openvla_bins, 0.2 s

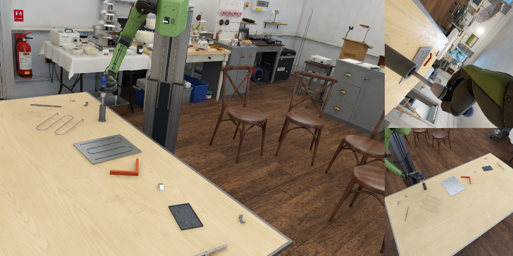R -533 -235 2042, -45 30 -84, 88 31 -36, 26, tips 17 28 123, 23 70 125, 6 69 124, -10 43 56. Base. Camera 1657, 15 -90 -40

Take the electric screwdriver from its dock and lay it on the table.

131 112 121 129 116 122 30 128 128 128 128 128 128 128 128 128 128 128 128 128 128 128
